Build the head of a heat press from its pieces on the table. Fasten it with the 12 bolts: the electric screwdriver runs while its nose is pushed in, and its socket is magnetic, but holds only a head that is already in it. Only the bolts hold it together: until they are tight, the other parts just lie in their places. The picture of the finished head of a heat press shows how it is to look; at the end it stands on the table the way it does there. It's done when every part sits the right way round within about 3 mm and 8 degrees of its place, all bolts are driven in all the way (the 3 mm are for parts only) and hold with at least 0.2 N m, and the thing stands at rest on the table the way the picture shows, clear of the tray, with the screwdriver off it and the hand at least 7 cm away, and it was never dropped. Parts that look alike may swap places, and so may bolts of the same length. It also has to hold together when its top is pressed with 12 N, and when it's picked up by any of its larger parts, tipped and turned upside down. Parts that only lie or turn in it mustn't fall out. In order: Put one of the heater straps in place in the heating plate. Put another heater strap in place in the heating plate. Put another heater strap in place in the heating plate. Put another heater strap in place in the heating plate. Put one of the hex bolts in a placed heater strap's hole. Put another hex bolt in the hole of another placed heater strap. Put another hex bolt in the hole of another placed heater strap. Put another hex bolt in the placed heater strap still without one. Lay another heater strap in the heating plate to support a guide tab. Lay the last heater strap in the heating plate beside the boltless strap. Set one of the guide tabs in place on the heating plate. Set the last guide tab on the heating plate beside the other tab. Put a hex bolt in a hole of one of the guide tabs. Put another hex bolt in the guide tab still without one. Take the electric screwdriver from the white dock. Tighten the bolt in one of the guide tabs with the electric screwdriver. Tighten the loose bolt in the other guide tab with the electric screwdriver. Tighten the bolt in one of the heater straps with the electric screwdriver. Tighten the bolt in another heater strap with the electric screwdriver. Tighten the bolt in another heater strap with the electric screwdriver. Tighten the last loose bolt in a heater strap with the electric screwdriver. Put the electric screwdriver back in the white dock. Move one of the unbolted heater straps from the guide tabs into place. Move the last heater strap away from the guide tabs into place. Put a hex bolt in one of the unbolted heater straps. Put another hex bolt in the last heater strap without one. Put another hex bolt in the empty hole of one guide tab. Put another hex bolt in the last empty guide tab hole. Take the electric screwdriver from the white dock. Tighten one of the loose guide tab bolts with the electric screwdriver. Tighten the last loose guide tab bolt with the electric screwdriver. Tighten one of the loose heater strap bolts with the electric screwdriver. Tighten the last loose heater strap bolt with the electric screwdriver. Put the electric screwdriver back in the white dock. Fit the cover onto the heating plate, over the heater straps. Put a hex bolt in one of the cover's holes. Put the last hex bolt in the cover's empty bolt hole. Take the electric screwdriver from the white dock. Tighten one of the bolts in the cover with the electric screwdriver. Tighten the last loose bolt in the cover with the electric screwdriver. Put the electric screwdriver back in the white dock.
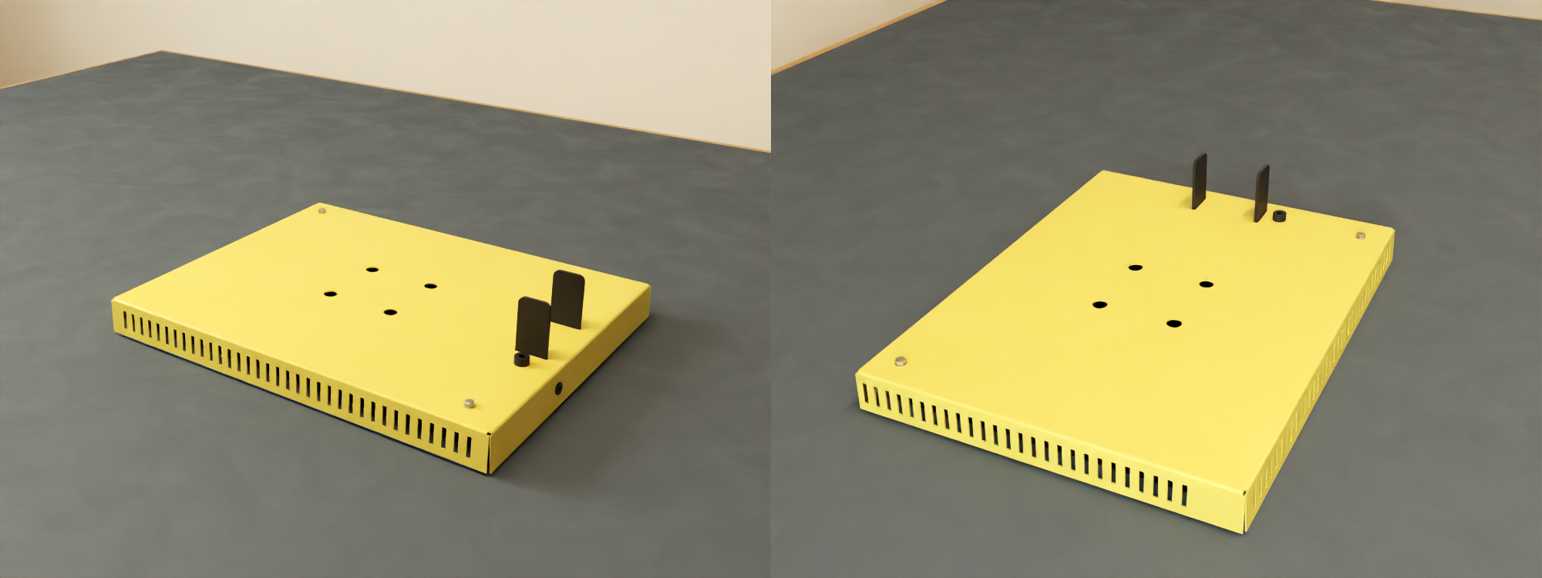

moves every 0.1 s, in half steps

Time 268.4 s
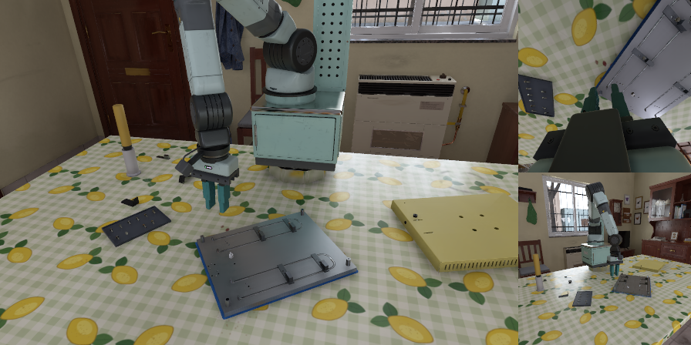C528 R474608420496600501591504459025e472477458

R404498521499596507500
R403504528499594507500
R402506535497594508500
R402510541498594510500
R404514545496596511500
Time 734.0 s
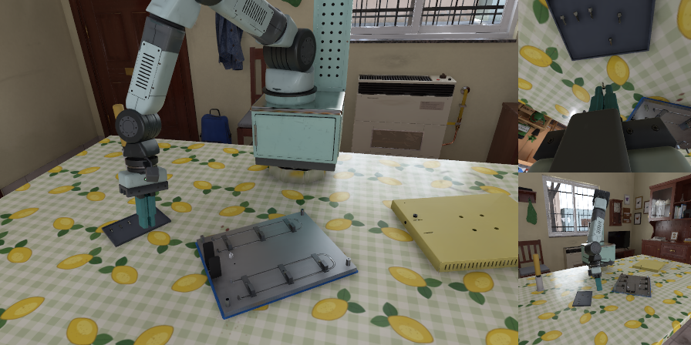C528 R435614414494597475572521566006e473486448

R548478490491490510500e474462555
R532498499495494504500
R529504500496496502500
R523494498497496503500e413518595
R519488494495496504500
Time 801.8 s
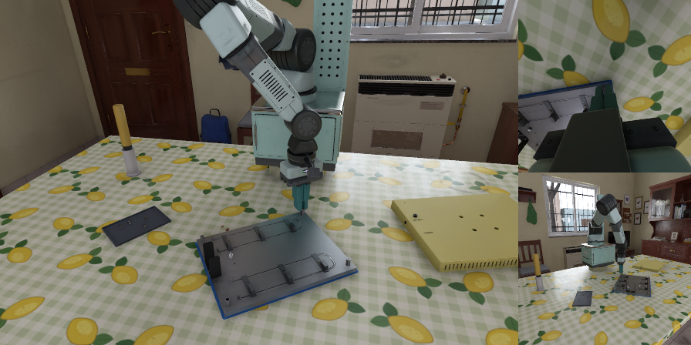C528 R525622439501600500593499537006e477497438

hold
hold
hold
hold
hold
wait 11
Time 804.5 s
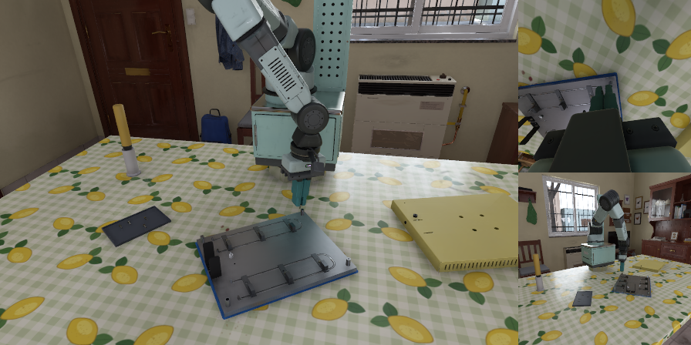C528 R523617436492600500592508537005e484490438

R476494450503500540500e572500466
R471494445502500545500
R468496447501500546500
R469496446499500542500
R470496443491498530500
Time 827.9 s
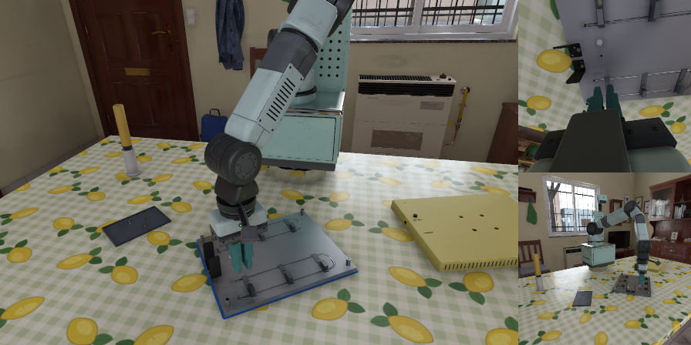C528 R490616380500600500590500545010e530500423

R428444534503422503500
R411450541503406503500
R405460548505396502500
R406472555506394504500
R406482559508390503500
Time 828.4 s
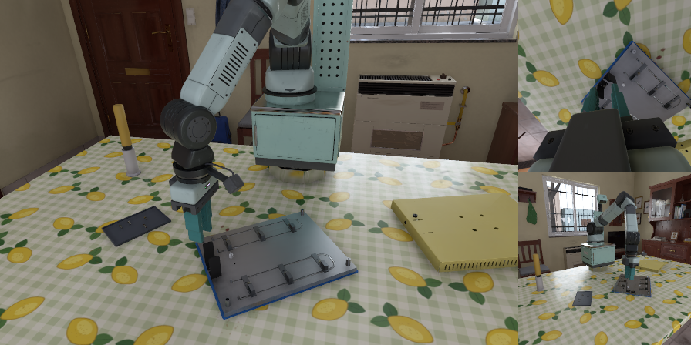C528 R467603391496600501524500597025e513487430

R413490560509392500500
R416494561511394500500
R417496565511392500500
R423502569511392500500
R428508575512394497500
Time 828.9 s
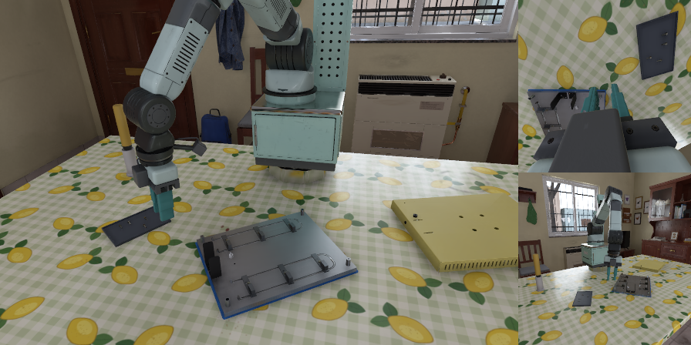C528 R445602408493600504435492575025e491482439

R430514579514392496500
R435520581514392496500
R438530582515392494500
R441540579515394494500
R443552578515400494500
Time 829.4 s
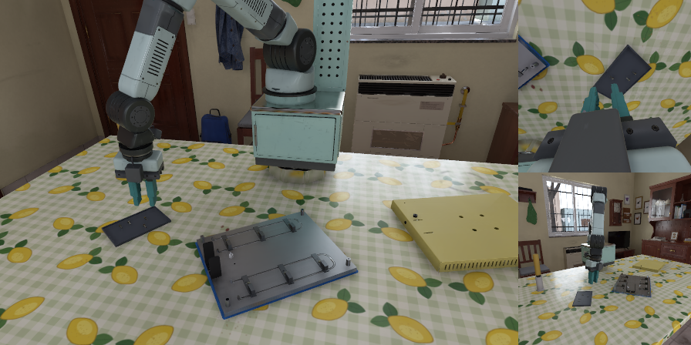C528 R429608428491599509401492490025e471483452

R451558572514410492500
R463558556512430493500
R478548538507452495500
R488538523504472498500
R493526510502488499500
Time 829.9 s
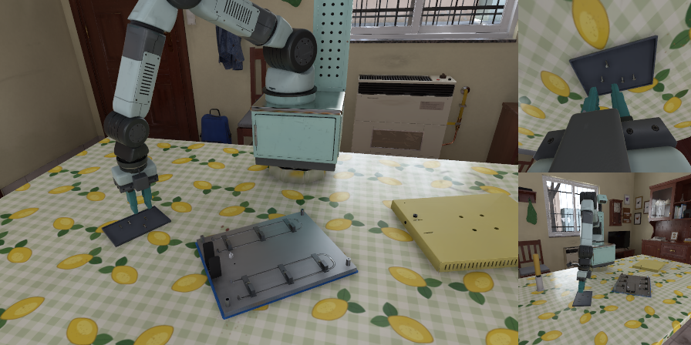C528 R420621441491599512421500438025e459492458

R498516501
R500508500
hold
R501502502
hold
hold
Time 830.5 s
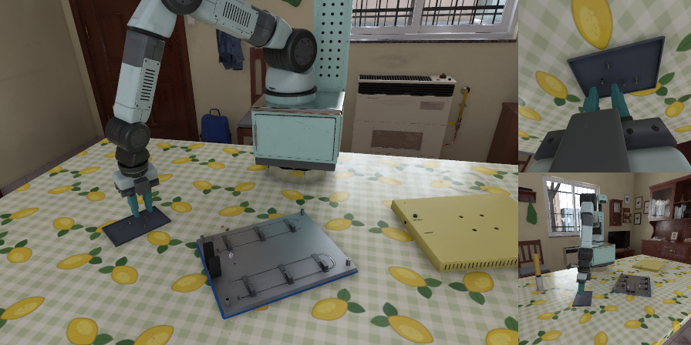C528 R420623442491599512422500437025e458494457

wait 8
R500502500500500500488
R500504500500498500500
R501506502
R501510502500498500500
R500512504500498500500
R499512503
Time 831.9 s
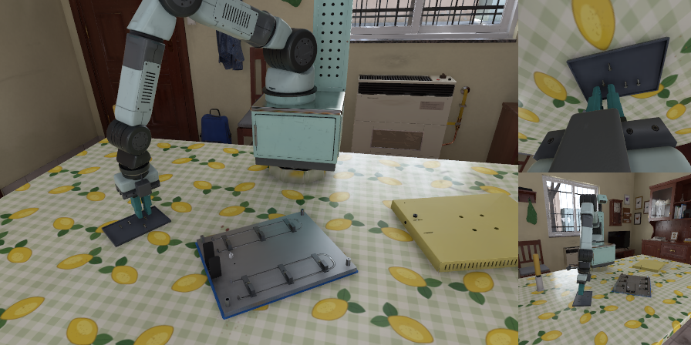C528 R420625442491599512423500436013e457495457

R497512503500498500500
R498510501
R498508501
R500506500
hold
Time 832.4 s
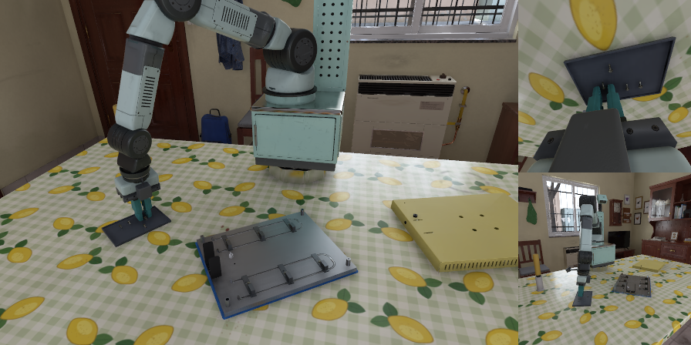C528 R420628442491599512424500435013e457497457

R500502500500500500487
hold
hold
hold
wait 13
R501500502
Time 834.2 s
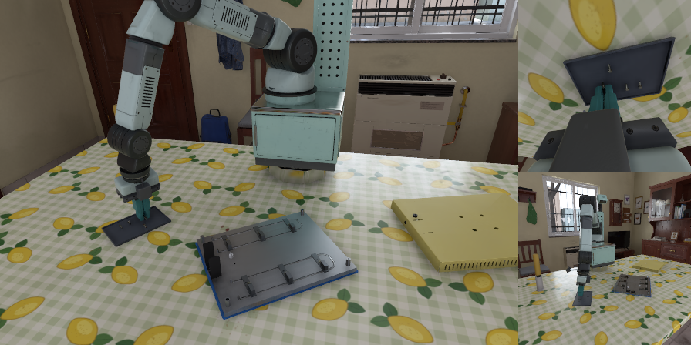C528 R420628442490599512424500435006e456497457

R501498502
R501494502
R500490500
R501482493501498502500
R503472483504496505500
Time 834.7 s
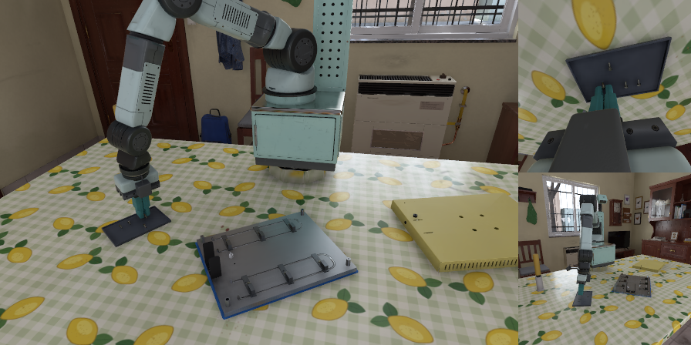C528 R420625442490599512424500435006e457495457

R511460467509492509500
R520450447515486513500
R528446429519482518500e599480421
R532446418521478523500
R541454410521476528500
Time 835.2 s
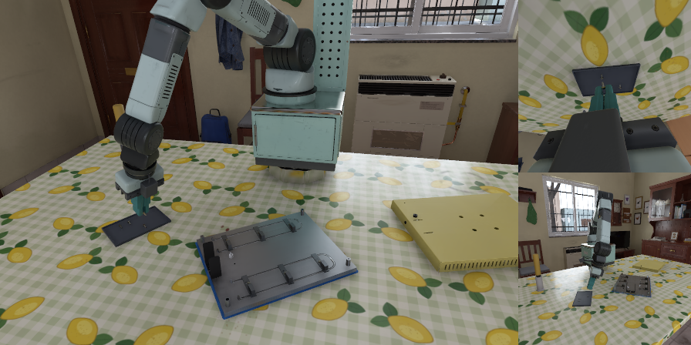C528 R426612426473593523435500424006e476490442

R547460403522474530500
R551472407521476528500
R554478409519476529500
R560482408518476531500
R563484411516476532500
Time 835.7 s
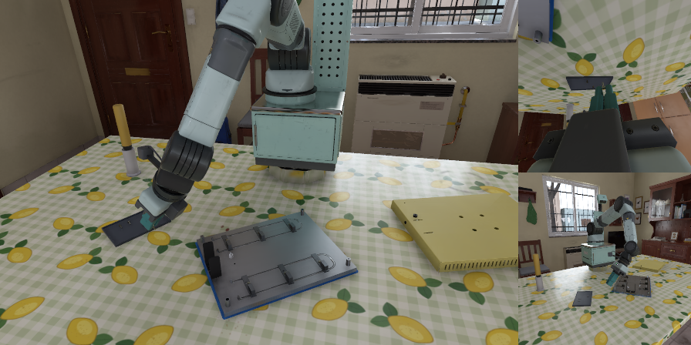C528 R440606402445578529452499412006e505497426

R569486413516476532500
R570488416514476531500
R578494420512476532500
R584498423510476533500
R591508423511474535500
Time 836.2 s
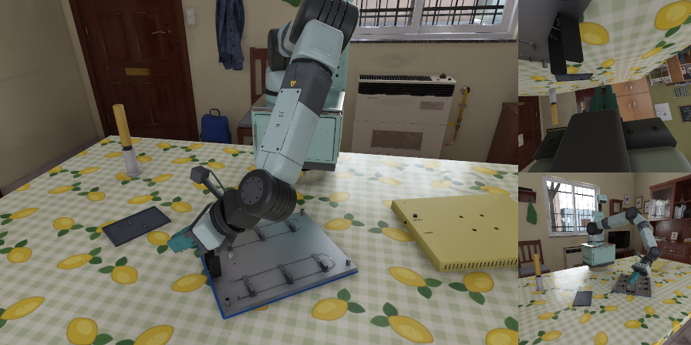C528 R460604381420556523472499404006e531511419

R591518425509476535500
R586528433507478532500
R581536440506480528500
R564536456503484523500
R544534472502488514500
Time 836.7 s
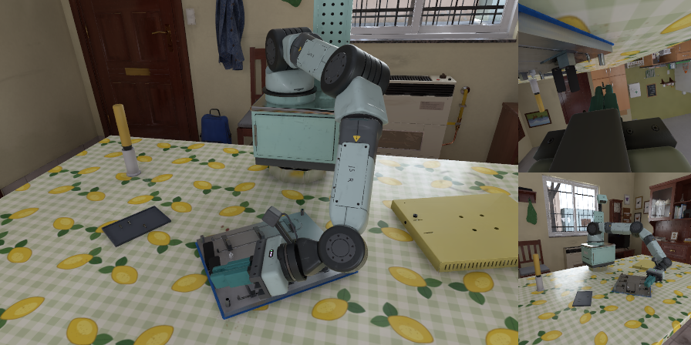C528 R479611367406533511489500401006e547536419

R522526486501492506500
R507520497
R502514499500500500500
R500510500
hold
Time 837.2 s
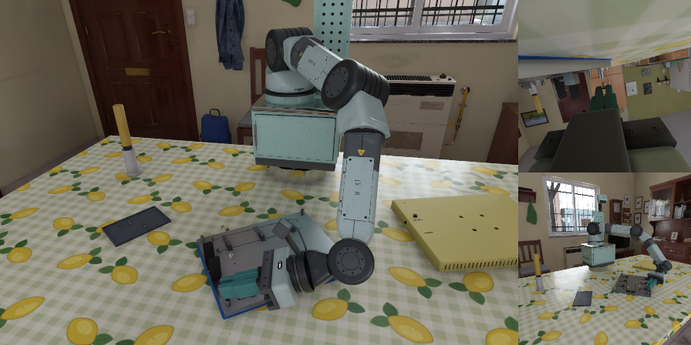C528 R481615366405531509491500400006e548542420

hold
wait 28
R500502500
R500504500
R497506499
R497506499
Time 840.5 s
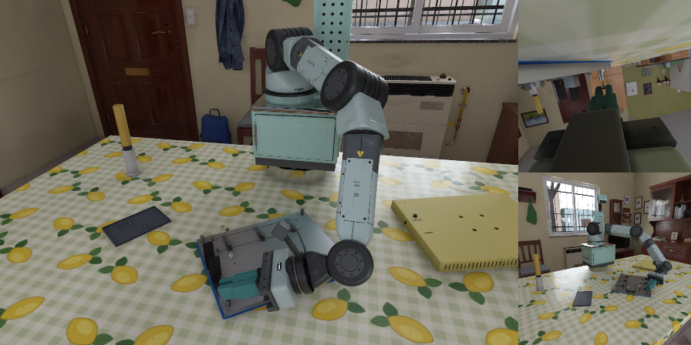C528 R481616365406532509491500400006e547543420

R497508499
R499508498
R500508500
R500506500
R500504500
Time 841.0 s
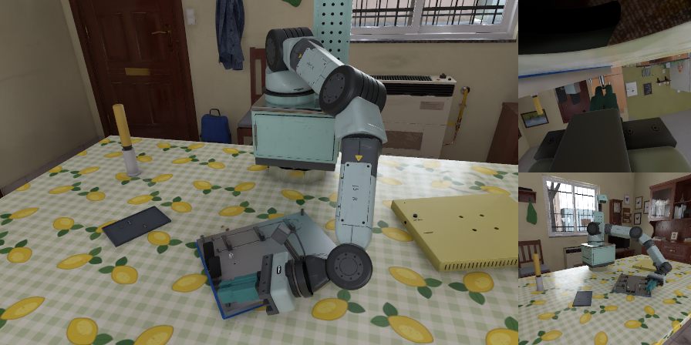C528 R481618365406532509491500400006e547545420

hold
hold
hold
hold
hold
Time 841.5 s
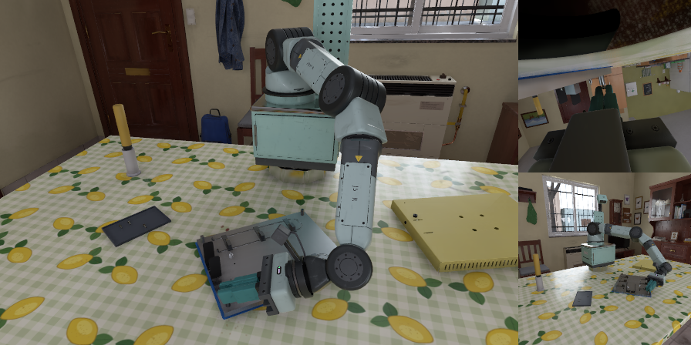C528 R481618365406532509491500400006e547545420

R498500501500500500514
R498500501500500500507
hold
hold
hold
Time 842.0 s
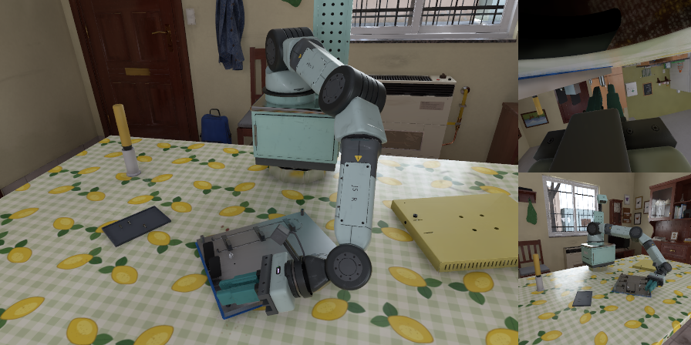C528 R481618365406532509491500400013e547545420

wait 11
R500498500
R500494500
R500490500
R500486500497500499500
R500488500492502492500
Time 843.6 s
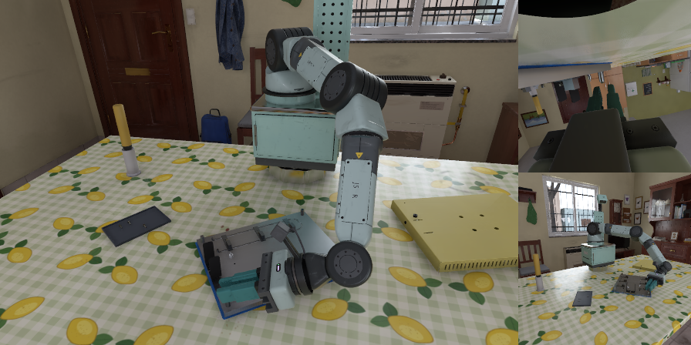C528 R481617365406532509491500400013e547543420

R500490500484508483504
R500496500473516468500
R499502498461522456500
R501506497452530445497
R503508497450538437500
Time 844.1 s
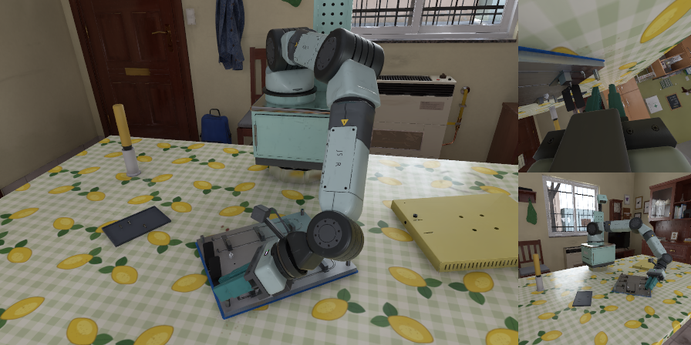C528 R481616365421560509473478406015e542526418

R505506496453546433500
R507506497457550434500
R507504497461556432500
R509502496469556435500
R509500496478550440500
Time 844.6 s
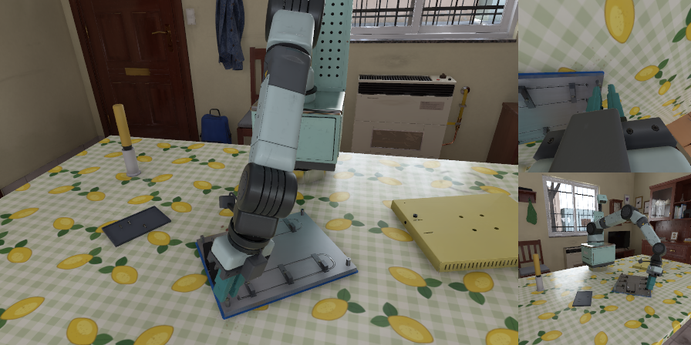C528 R483617364471596504423479440014e515507421

R507502497485542447500
R505504496492532462500
R504506498497520477500
R503508501497508488500
R500508500
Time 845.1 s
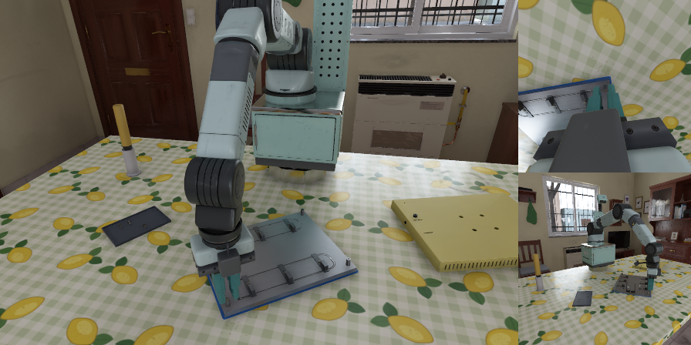C528 R484618363500600500407500463014e499506424

hold
hold
hold
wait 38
R500502500
R498504501
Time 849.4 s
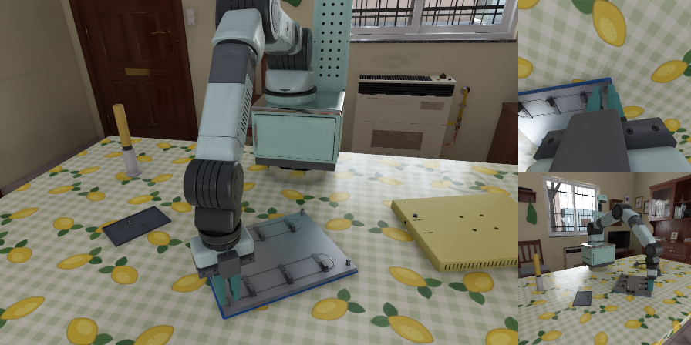C528 R484619363500600499407500462014e499507424

R498508501500502500497
R498510501500502500507
R500512500
R500510500
R500506500
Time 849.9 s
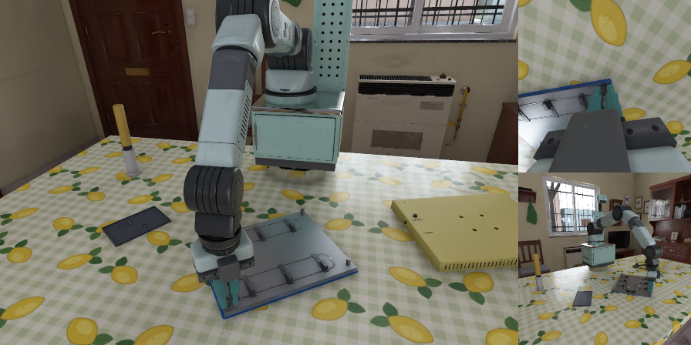C528 R484621363500600500407500463011e498509423

R500504500
hold
hold
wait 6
R500500500500500500497
R500500500500500500508
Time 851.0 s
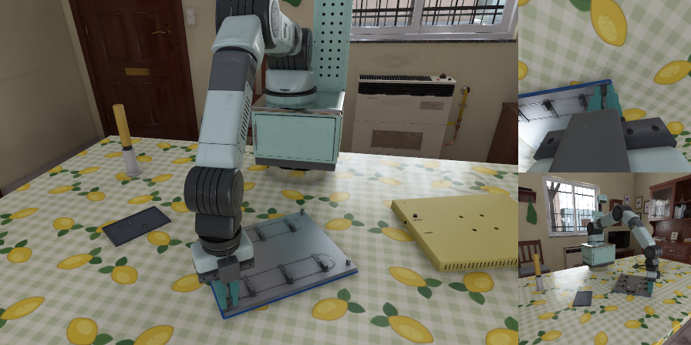C528 R484622363500600499407500463007e498509423

hold
R500500500500500500497
R500500500500500500497
hold
hold
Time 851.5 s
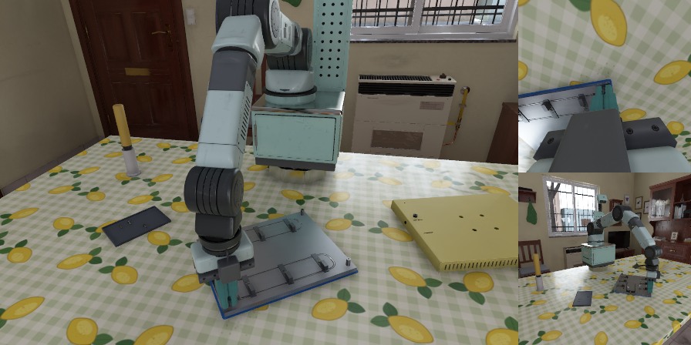C528 R484622363500600499407500463005e498509423

hold
hold
R499502498500500500508
hold
R502504499
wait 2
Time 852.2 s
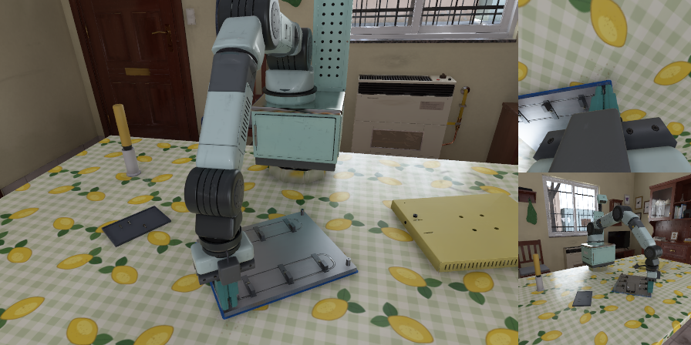C528 R484622363500600499407500463006e498509423

hold
hold
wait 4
R500502500502500499490
R500500500
R500496500
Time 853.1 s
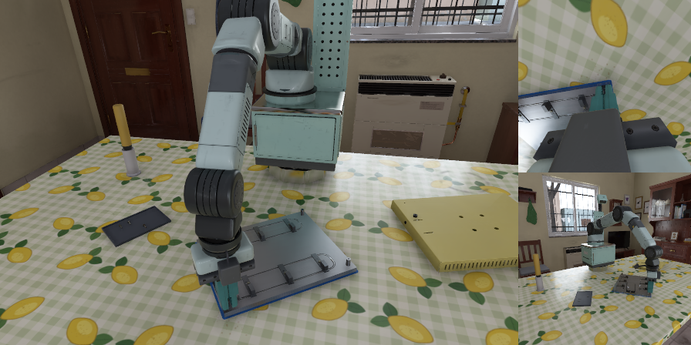C528 R484622363501600500407501463005e498510423

R500488500
R499480503
R495468509
R488456518
R479444536
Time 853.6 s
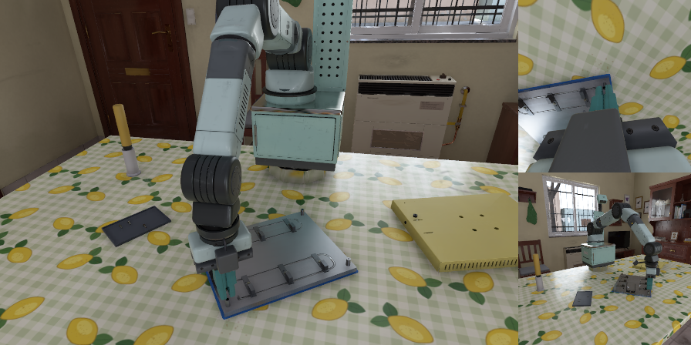C528 R483616365501600500407501463005e498504425

R471442552
R460448568
R453464576
R454488573
R461508565
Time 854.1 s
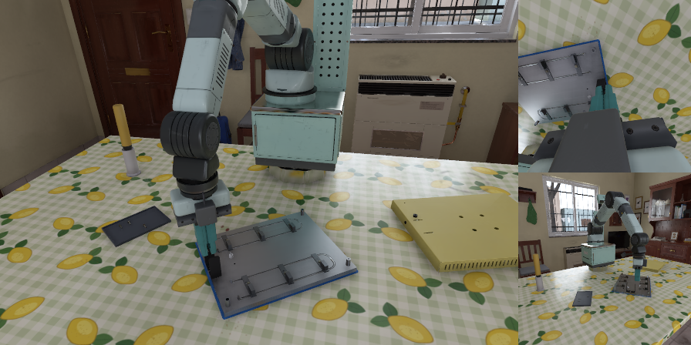C528 R473605381501600500407501463005e492488435

R473524547
R482528530
R491526515
R496520506
R497512499
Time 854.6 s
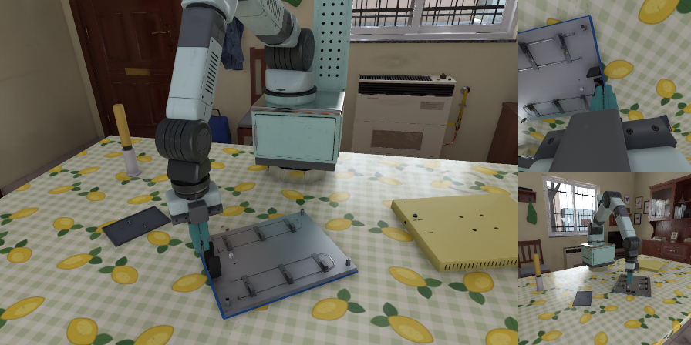C528 R469611389501600500407501463005e488489436

R497508499
hold
hold
hold
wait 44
R503506501
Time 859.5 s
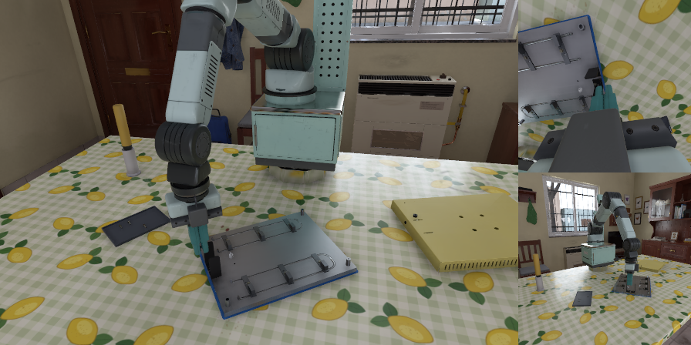C528 R469612388501600500407501463005e487490436

R505518502
R509532505
R509542505
R509542505
R508532503
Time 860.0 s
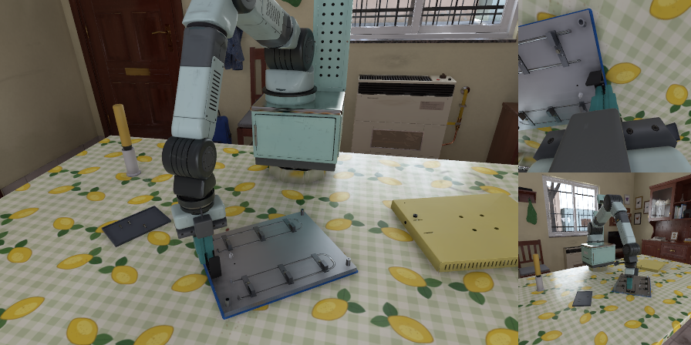C528 R470620389501600500407501463005e487495433

R505520502498500501500
R503512501
R500508500
R500506500
hold
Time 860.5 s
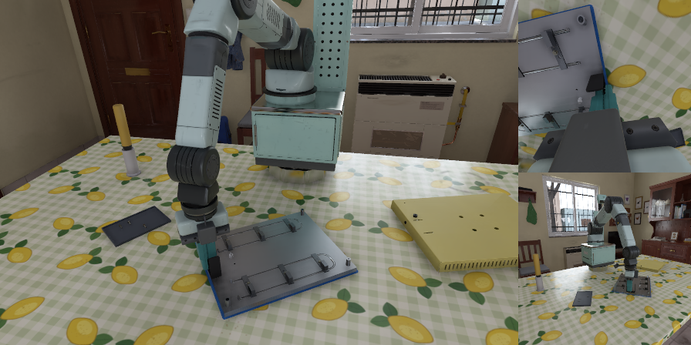C528 R471623390500600500407500463005e487497432

hold
R500500500
hold
R501500502
hold
R498500501
